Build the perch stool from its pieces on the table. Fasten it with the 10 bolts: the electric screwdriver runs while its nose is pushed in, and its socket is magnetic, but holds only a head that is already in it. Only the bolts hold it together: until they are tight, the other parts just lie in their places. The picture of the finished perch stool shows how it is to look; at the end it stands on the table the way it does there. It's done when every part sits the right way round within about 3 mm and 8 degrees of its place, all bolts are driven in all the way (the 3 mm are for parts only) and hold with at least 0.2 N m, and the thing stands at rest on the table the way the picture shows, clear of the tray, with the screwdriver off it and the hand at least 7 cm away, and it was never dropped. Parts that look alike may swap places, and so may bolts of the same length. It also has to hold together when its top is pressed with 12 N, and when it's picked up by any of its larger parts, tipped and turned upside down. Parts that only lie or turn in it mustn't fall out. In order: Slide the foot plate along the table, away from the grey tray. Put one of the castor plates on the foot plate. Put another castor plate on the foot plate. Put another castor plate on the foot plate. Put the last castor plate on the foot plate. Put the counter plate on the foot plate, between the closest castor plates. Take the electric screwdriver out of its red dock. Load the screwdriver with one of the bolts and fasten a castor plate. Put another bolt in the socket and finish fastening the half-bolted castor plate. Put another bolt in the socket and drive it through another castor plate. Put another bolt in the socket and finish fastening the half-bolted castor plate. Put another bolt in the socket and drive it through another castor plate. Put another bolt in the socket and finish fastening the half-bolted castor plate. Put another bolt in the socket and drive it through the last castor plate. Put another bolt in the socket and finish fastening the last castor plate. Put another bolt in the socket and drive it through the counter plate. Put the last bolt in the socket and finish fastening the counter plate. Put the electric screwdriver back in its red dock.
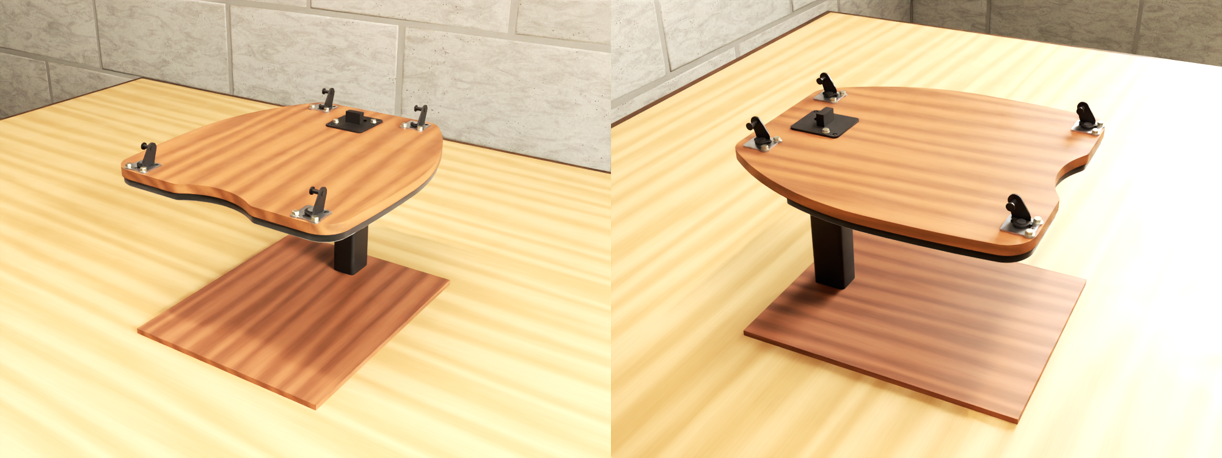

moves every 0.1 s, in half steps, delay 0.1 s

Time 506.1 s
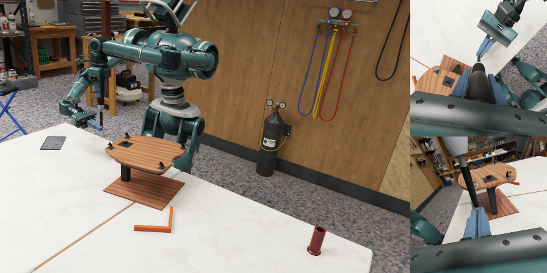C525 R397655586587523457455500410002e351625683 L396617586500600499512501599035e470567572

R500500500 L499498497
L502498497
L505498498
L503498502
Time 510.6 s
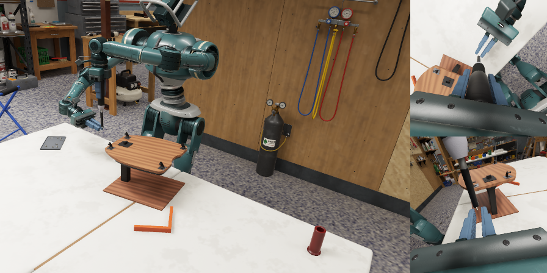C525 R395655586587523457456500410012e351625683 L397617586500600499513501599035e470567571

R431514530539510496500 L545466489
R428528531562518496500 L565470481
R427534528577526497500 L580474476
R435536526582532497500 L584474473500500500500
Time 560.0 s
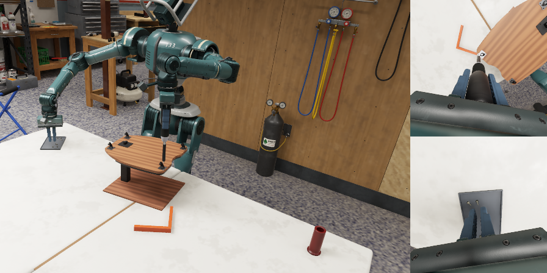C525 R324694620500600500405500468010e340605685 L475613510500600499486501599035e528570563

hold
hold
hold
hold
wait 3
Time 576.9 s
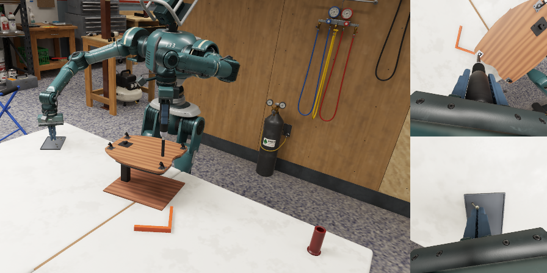C525 R327691618505600498407504464002e339604685 L473608513500600499485501599035e528569563

R563470469482482471500 L438478566500494500500e483486497
R571466464478480470500 L431492571500494500500
R578466463476478469500 L423504574500492500500
R579468464475478468500 L419512572502492501500
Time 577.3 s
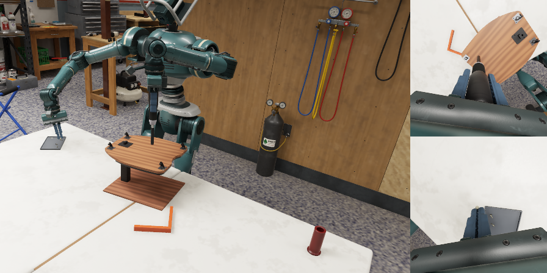C525 R339685612524596488414516451002e339604687 L460604526500600498481502598035e524567562

R578464466475480468500 L421510573502494501500
R578464466472480468500 L421510577500494500500
R576464467471482470500 L420508579500494500500
R575464464468482471500 L418510578500494500500e436494501
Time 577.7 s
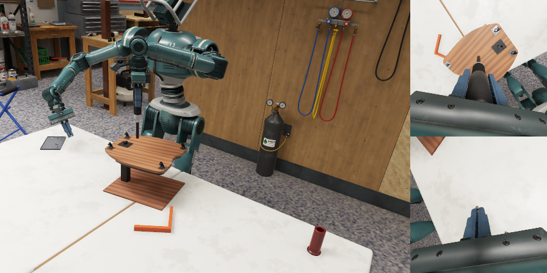C525 R356677604548584476427523435002e340607688 L444606541500600499476501597035e515567561

R576460462468482471500 L419510576500492500500
R575460464468484471500 L423510574500492500500
R578458466467486473500 L425510573502494501500
R576460467466488474500e516526493 L423510572502494501500
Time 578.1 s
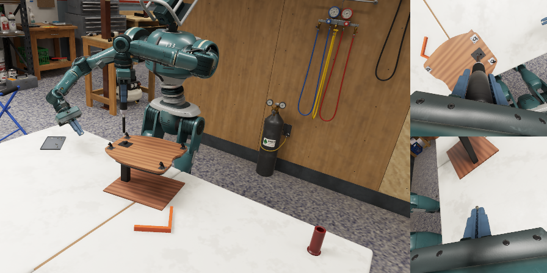C525 R372669597568566467441521422002e343613687 L427609557501600499471502596035e500567561

R569462467468488475500 L423510572500492500500
R563466469468490475500 L423510572500492500500
R554472473472494480500 L430508569499494502500
R546474475475496484500 L441504561499496502500
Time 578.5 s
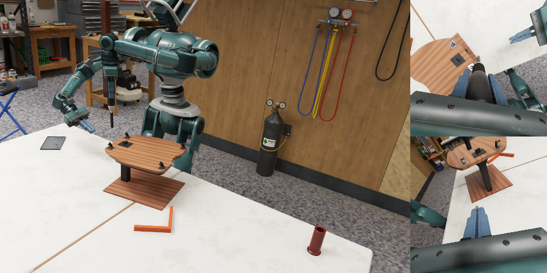C525 R387662590581543460451511413002e347619685 L410611572501600499466501594035e484567565

R540478481480496487500 L452502553500496500500
R531484485483496489500 L461502542500496500500
R522486489487498490500 L470504529
R515492494492498493500 L481504517
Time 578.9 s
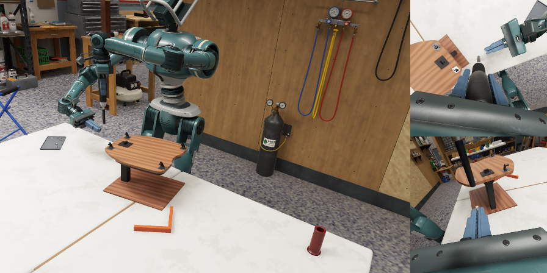C525 R395657586586528457455502411002e351624683 L399612583501600499463501593035e472567570

R508496498 L491502509
L498498503
hold
hold
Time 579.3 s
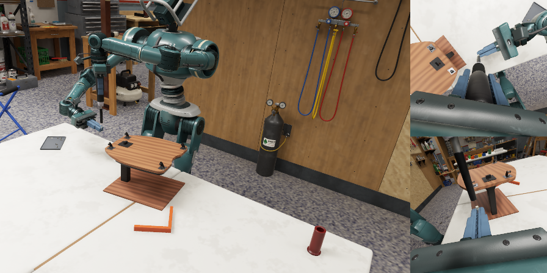C525 R397656585587524457455501410002e353625682 L397613586500600499463501593035e470567572

hold
L500498500500498500500
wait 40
L500502500
L501506498
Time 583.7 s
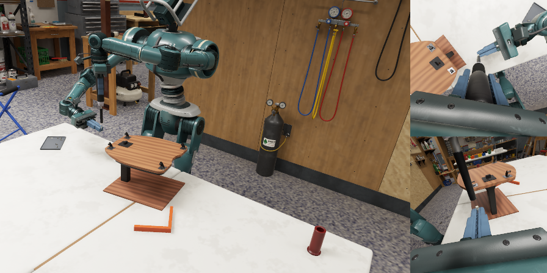C525 R397656585587524457455501410002e353625682 L397613586500600499462501592035e470567572

L502510497
L502512497
L501514498
R500498500 L500514500
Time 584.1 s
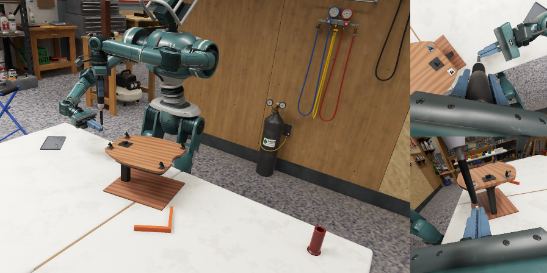C525 R397656585587524457455501410002e353625682 L397616585500600499462501592035e470568571

L500510500
L497504501
L496502503
hold
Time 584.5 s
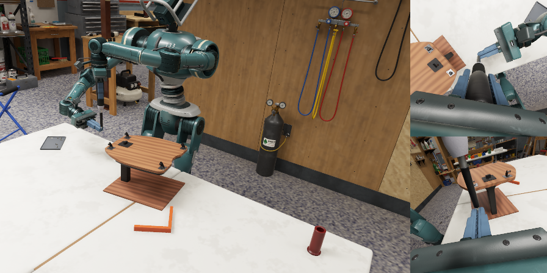C525 R397656585587524457455501410002e352625682 L396618585500600499462501592035e470569571

L500500500
L501498498
L503498499
L504500500
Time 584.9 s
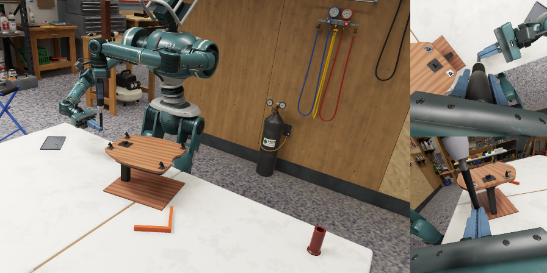C525 R397656585587524457455501410002e352625682 L396618585500600499462501592035e470569571

L503500504
hold
L499500502
L498500499
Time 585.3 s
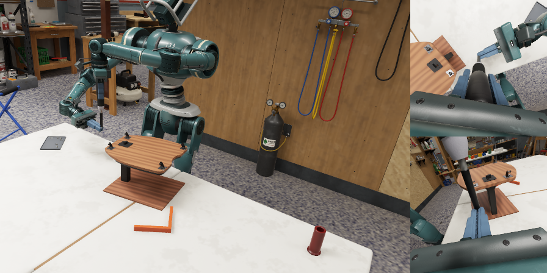C525 R397656585587524457456501410002e352625682 L397618585500600498462502592035e470569571

hold
hold
hold
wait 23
R500500500498500499515
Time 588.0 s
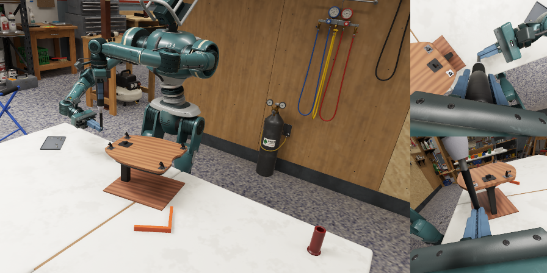C525 R397656585587524457455501410002e352625682 L396618585500600499462501592035e470569571

R500500500498500499510
R502500501500500500500
hold
R493500505 L501488498
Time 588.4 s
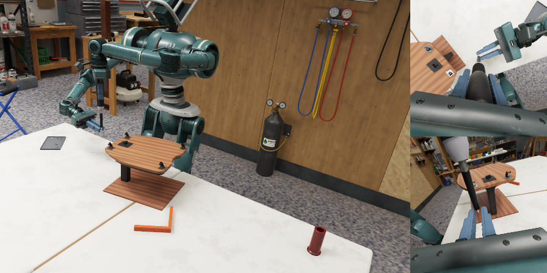C525 R397656585587524457455500410012e353625682 L396619585501600499462501592035e470570571

R478500511 L508474493
R463502518505500503500 L523464479
R448506528510500508500 L547460460
R437516536518500517500 L564464442
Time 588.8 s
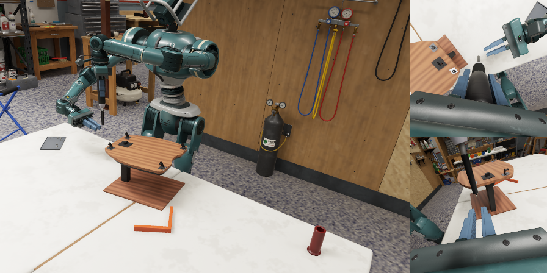C525 R392656588587526457455502411012e351624684 L400614582500600499462501592035e472568570

R429530541529502525500 L574470433
R429540541537502532500 L576478430
R434542537538504535500 L573482431
R436544533539504537500 L574482429
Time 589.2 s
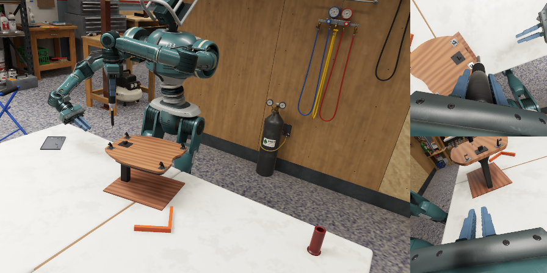C525 R377662596579550464453512412012e345617687 L415608569500600499462501592035e487566564

R440542531537506537500 L576482433
R438542530536508538500 L580482430
R437540531536508538500 L581484428
R439540532533510539500 L581488428
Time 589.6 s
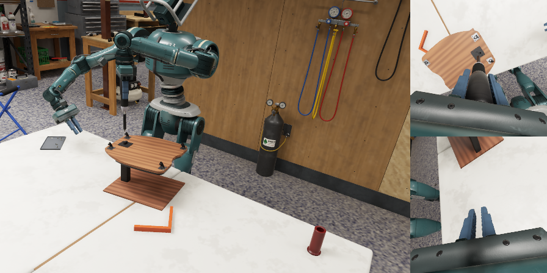C525 R364671602560577478444520419012e342610686 L431605554500600499462501592035e503566561

R441540531532510541500 L582498427
R443540532531512540500 L582508427
R441538531531512540500 L580514430e561506506
R438536534528512541500e497484480 L579516432
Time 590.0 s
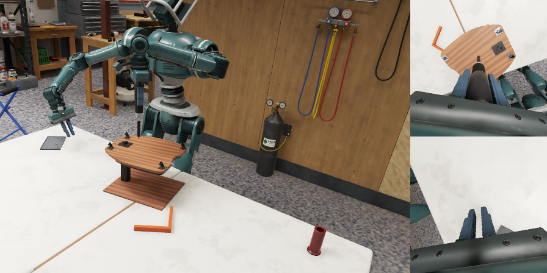C525 R351680609534594494432520429012e340605684 L449605539500600499462501592035e517567561

R434534532527512542500 L579516432
R438534530523512540500 L577516435
R444536531521512537500 L571518441
R448530528517510532500 L562514450
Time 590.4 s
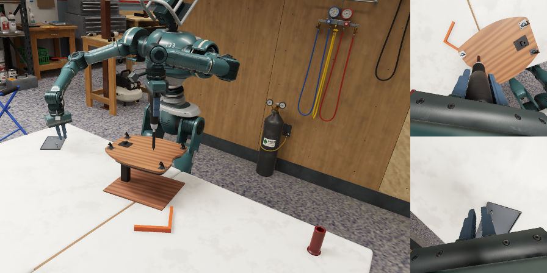C525 R338687615506599510422511439012e340603679 L465609525501600499462501592035e528568563

R454524525512508527500 L551510457
R463518518509504521500 L540506465
R471514516506504515500 L529504473
R481510510504502509500 L520502481
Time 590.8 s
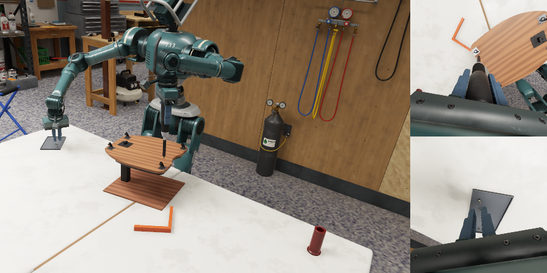C525 R329692620489598519418501443012e341604677 L475612516501600499462501592035e532570564

hold
hold
hold
hold
hold
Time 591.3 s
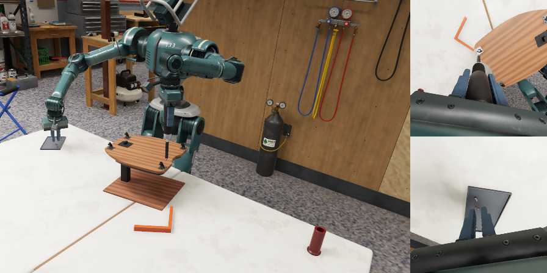C525 R328693621486597520417500444012e342605676 L477612515501600499462501592035e533570564

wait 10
L500498500
hold
hold
hold
hold
hold
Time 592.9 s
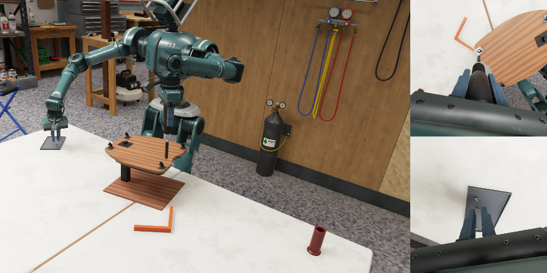C525 R327693621486597520417500444012e342605676 L477612515501600499462501592035e533570564

hold
hold
hold
hold
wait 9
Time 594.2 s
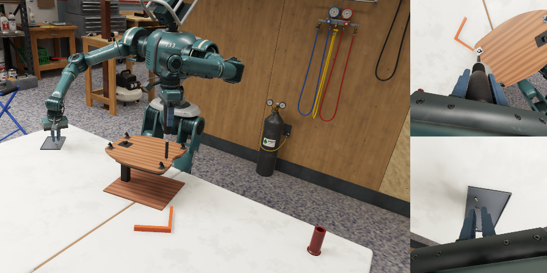C525 R328693621486597520417500444012e342605676 L477612515501600499462501592035e533570564

hold
hold
hold
hold
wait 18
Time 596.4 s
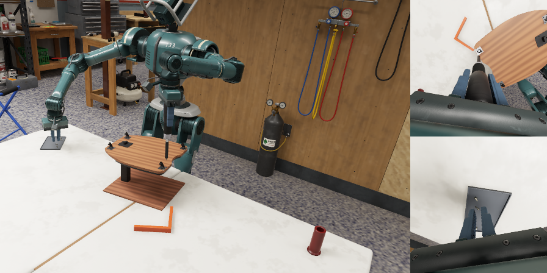C525 R328693621486597520417500444012e342605676 L477612515501600499462501592035e533570564

hold
hold
hold
hold
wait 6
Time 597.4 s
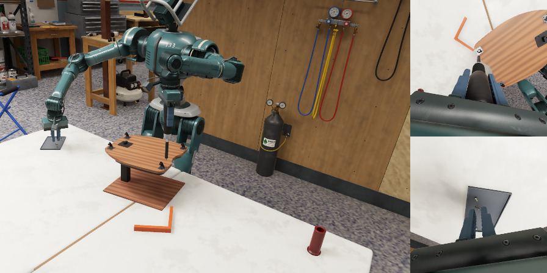C525 R328693621486597520417500444012e342605676 L477612515501600499462501592035e533570564

hold
hold
hold
hold
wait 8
